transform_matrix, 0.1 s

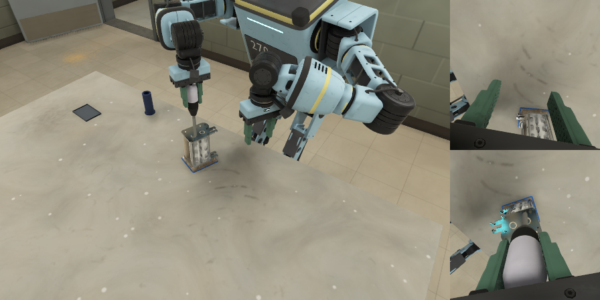R 501 47 300, 0 1 -100, 98 -22 0, 36. L 440 279 272, 0 -1 -100, 97 -24 0, 60. Base. Camera 964 744 853, -48 -56 -67, -76 65 0
right matrix: 0.217 0.976 -0.003 0.501 0.976 -0.217 0.010 0.047 0.010 -0.005 -1.000 0.300; gripper: 0.036
left matrix: 0.238 0.971 0.002 0.440 0.971 -0.238 -0.008 0.279 -0.007 0.004 -1.000 0.272; gripper: 0.060
base: 0.000 0.000 0.000

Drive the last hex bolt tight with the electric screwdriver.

right matrix: 0.217 0.976 0.001 0.512 0.976 -0.217 0.011 0.045 0.011 -0.001 -1.000 0.298; gripper: 0.026
left matrix: 0.238 0.971 0.002 0.439 0.971 -0.238 -0.008 0.279 -0.008 0.004 -1.000 0.272
